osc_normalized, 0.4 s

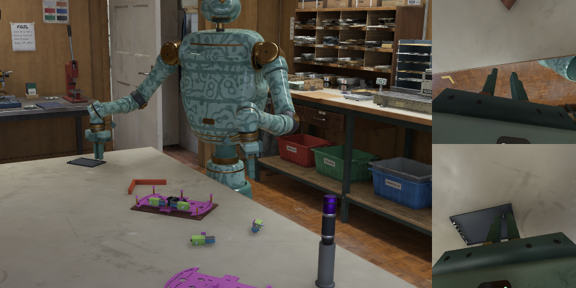R 351 -454 31, 0 0 -100, -6 100 0, 13. L 472 367 108, -6 6 -100, -79 -62 1, 28. Base. Camera 2063 1158 626, -84 -49 -23, -51 86 1

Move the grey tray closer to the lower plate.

[0.000, 0.000, 0.008, 0.000, 0.000, 0.000, 0.76, 0.000, 0.000, 0.000, 0.000, 0.000, 0.000, 0.49, 0.000, 0.000, 0.000]
